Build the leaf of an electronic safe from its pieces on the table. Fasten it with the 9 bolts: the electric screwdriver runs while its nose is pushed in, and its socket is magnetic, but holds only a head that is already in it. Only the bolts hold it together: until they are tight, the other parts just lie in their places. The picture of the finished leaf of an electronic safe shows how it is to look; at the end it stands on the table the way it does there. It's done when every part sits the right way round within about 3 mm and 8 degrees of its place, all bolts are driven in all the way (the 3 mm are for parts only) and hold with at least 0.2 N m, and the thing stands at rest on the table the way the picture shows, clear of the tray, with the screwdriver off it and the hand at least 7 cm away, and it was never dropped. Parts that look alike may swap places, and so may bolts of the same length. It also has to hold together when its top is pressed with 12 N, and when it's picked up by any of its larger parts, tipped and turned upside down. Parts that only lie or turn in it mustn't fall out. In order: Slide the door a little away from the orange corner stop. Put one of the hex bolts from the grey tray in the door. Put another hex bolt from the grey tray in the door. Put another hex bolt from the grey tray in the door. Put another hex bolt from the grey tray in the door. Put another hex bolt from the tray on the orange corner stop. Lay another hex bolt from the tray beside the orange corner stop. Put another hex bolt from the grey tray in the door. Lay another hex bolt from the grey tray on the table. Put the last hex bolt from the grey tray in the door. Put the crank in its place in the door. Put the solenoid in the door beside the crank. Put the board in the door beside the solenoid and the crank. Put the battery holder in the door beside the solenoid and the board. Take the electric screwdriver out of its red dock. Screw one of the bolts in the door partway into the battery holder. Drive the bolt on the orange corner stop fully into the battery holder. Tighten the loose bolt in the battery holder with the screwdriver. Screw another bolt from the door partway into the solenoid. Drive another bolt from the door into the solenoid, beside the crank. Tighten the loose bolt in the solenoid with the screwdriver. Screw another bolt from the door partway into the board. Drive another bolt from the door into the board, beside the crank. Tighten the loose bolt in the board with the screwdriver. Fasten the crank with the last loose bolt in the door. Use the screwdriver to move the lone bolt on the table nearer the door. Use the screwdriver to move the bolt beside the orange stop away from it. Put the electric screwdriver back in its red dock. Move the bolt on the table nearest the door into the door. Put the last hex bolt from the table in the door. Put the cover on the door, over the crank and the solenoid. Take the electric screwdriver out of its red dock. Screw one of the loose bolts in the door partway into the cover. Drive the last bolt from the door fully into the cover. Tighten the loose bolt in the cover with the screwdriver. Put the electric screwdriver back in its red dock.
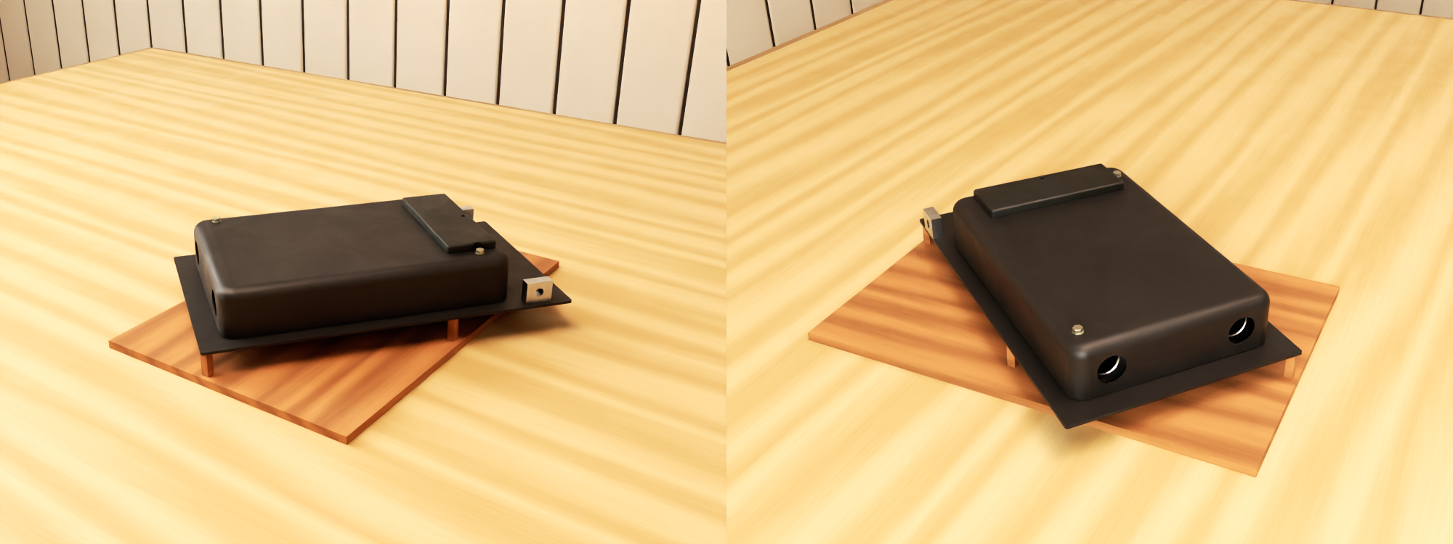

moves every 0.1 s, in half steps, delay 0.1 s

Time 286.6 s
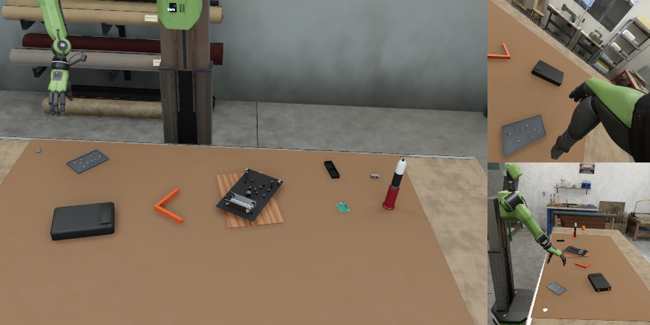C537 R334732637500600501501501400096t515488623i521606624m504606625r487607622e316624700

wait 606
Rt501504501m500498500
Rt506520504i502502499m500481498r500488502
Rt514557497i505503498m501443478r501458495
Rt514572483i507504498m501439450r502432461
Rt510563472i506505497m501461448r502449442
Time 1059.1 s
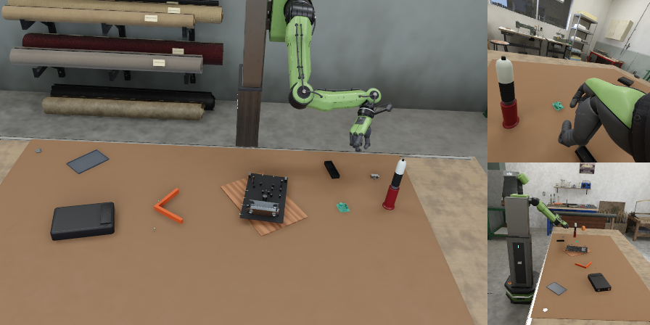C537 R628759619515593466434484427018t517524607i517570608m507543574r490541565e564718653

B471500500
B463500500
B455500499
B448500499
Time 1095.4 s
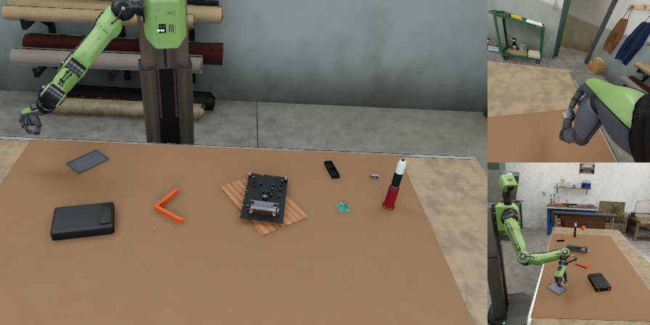C537 R300757621483596479415497552012t517528607i518566608m507545563r490543556e326722690

R512498495500498500500 B500500522
R482500512501506504500 B500500514
R471502515 B500500522
R497500500500500500500 B500500537
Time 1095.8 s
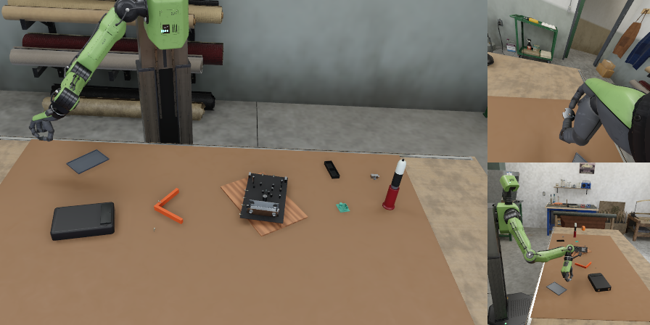C537 R313756611486596477410497544012t517528607i518566608m507545563r490543556e332722683

R527498486499494496500 B500500542
R529496489 B500500532
R496500505501502502500 B500500517
R470502512500506504500 B500500516
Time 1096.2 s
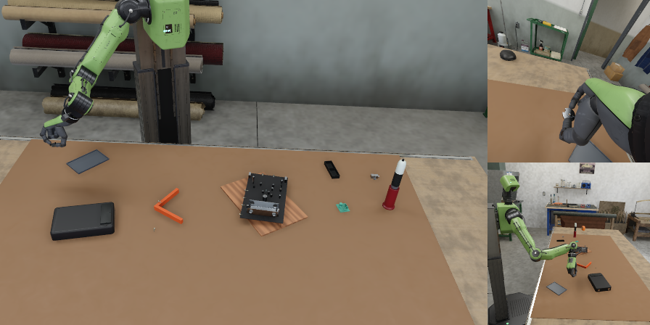C537 R330756600490596476406498533012t517528607i518566608m507545563r490543556e341723675

R478502507 B500500529
R513498494499496498500 B500500541
R535496489500492496500 B500500540
R518498495499496498500 B500500526
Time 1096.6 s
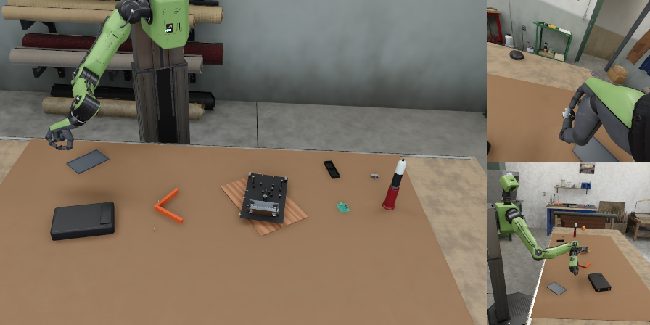C537 R339757596490596475404497527012t517528607i518566608m507545563r490543556e347722670

R481500507499506503500 B500500515
R465502510500508504500 B500500520
R490502502501502502500 B500500534
R525498493500494496500 B500500543
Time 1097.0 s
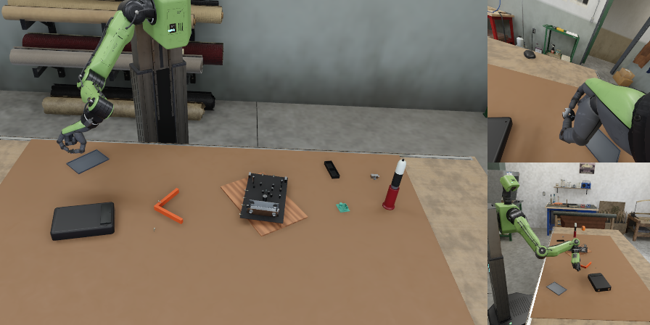C537 R349756592491596474403497522012t517528607i518566608m507545563r490543556e352722666

R534496492500494496500 B500500536
R504498500500500500500 B500500520
R470502506499506504500 B500500514
R470502504499506504500 B500500525
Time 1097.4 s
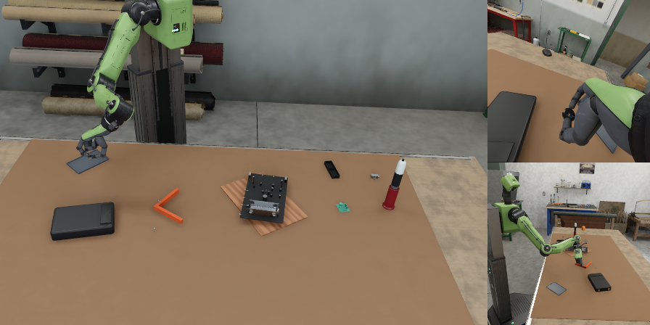C537 R369756585495596474401497511012t517528607i518566608m507545563r490543556e362722660

R506500498499498498500 B500500540
R534496496501492496500 B500500542
B500500529
R484500504500504502500
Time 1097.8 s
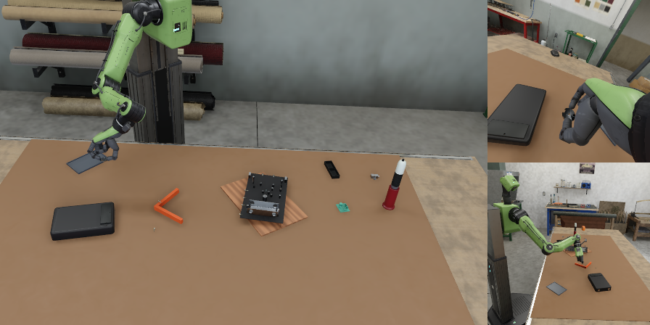C537 R388756581499596473400498499012t517528607i518566608m507545563r490543556e374723655

R451504503500512508500
R449506501500512508500
R469502501499508506500
R488500501
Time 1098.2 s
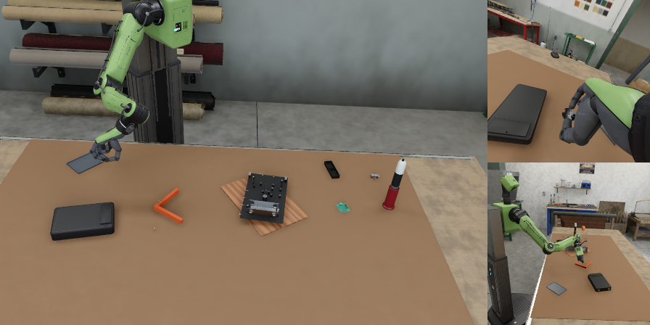C537 R382757582494596474400494504012t517528607i518566608m507545563r490543556e371721655

hold
hold
hold
hold
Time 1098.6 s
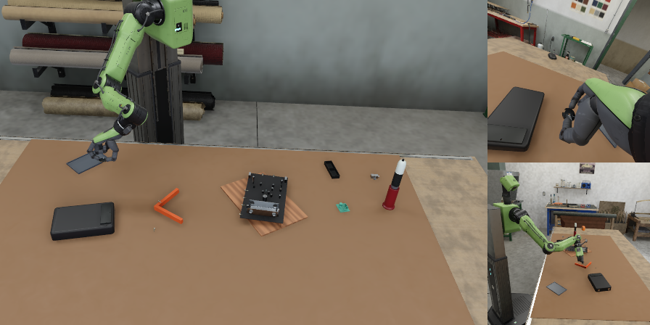C537 R380757582492596474400493506012t517528607i518566608m507545563r490543556e370721655

R502500502
hold
R500500500 B500500503
R508498500500498498500 B500500514
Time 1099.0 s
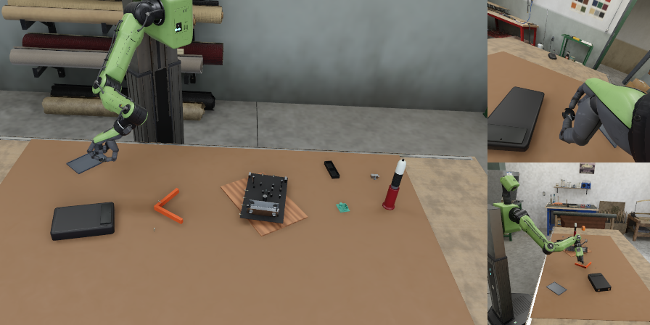C537 R380757582492596474400493505012t517528607i518566608m507545563r490543556e370721655

R529496500501492494500 B500500530
R551494500500488492500 B500500542
R549496501501488492500 B500500540
R520498501 B500500524
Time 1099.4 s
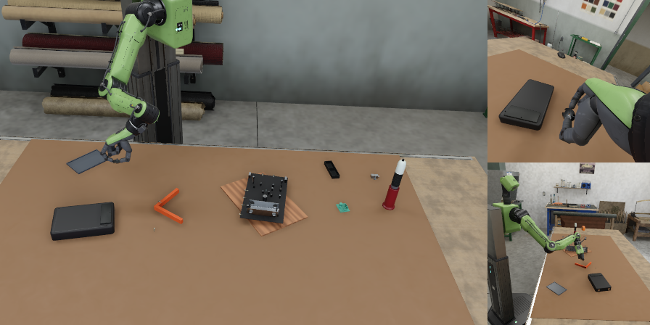C537 R398757580498596473400496494012t517528607i518566608m507545563r490543556e380722652

R482502498500504502500 B500500514
R470502497500508504500 B500500521
R494500499500502500500 B500500536
R528496504500494496500 B500500542
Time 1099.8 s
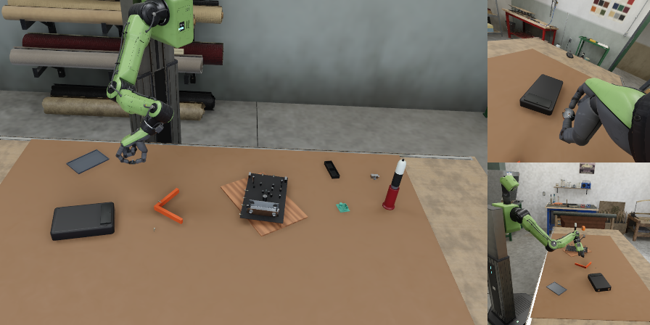C537 R411757579500596474401496486012t517528607i518566608m507545563r490543556e390722649

R530496504 B500500534
R498498502500500500500 B500500519
R470502496500506504500 B500500516
Rt502510496 B500500527
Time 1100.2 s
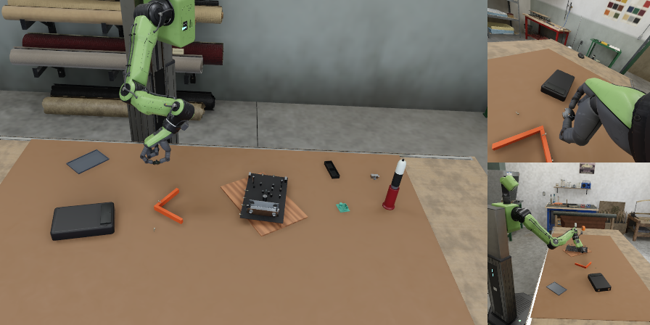C537 R429756580504596474403498476012t517528607i518566608m507545563r490543556e398722648

R508500500500498498500 B500500539
R532496507500494496500 B500500539
R518496505 B500500525
R484500496500504502500t500510496 B500500515
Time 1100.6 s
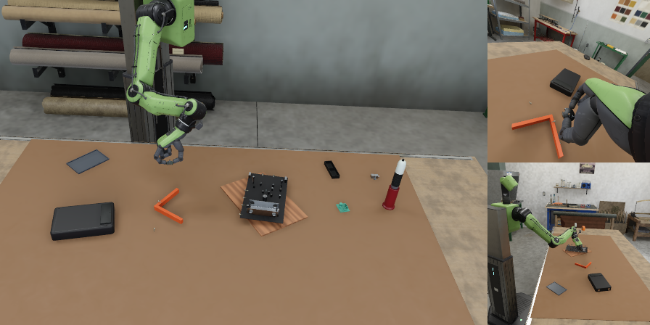C537 R448756583507596474406498466012t519528607i518566608m507545563r490543556e410722647

R469504490500506504500 B500500520
R490502497500502500500 B500500535
R525498510501494496500 B500500542
R530496513 B500500534
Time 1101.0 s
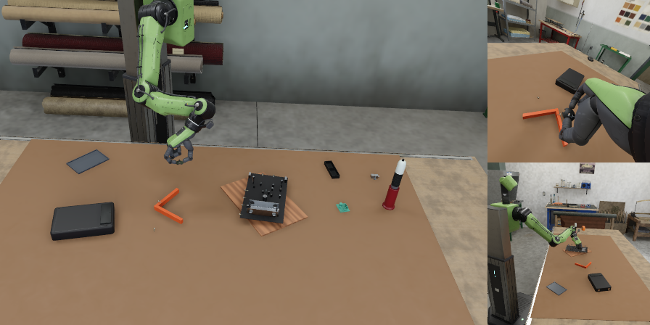C537 R453757583507596475407497463012t518528607i518566608m507545563r490543556e415722647

R500498502500500500500 B500500519
R472502487499506504500i501491496 B500500515
R476502488 B500500527
R507500504500498498500 B500500540
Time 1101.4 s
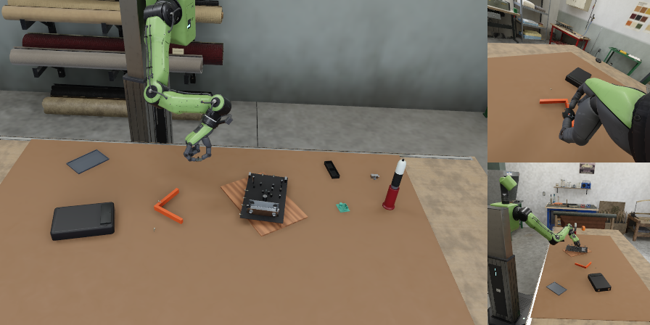C537 R467756588509596475410497456012t518528607i518566608m507545563r490543556e423722647

R531496517501492496500 B500500542
R519496512501496498500 B500500529
R487500494499504502500 B500500516
R470502483497508503500 B500500517
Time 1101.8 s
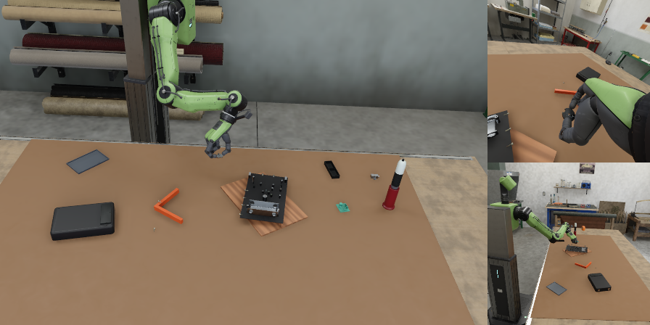C537 R488756596513596477417498444012t518528607i518566608m507545563r490543556e435722649

R485502490499504502500 B500500531
R518498509501496498500 B500500541
R529496519503492497500 B500500537
R506498507500498500500 B500500520
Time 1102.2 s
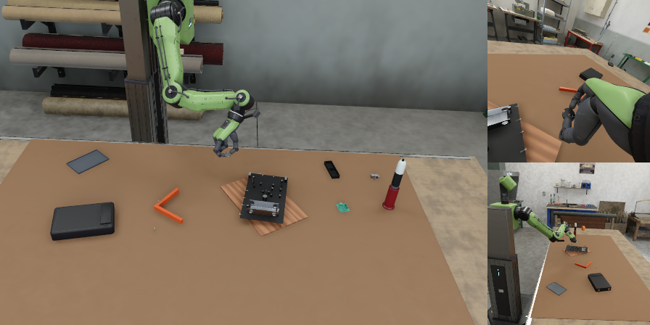C537 R498757600514596477420497440012t518528607i518566608m507545563r490543556e443722651

R473502482496508505500
R458504468495512506500
R467504472496510504500
R484502487496506503500
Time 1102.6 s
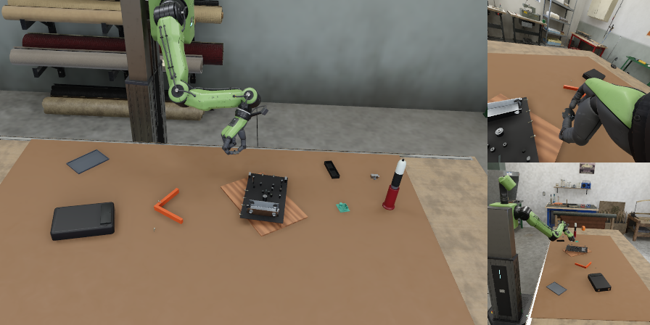C537 R500757601512596476421495439012t518528607i518566608m507545563r490543556e445722651

hold
hold
hold
hold
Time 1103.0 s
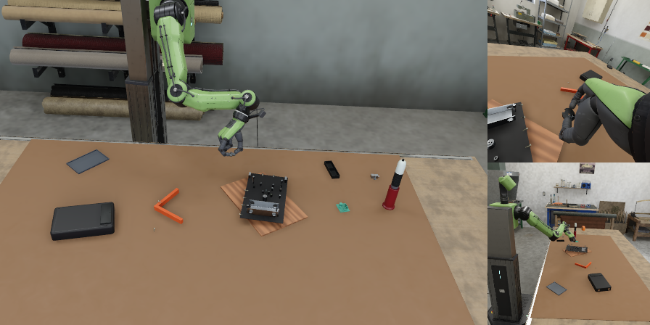C537 R498757600510596474419493441012t518528607i518566608m507545563r490543556e444721650

hold
hold
hold
R503500504 B500500507
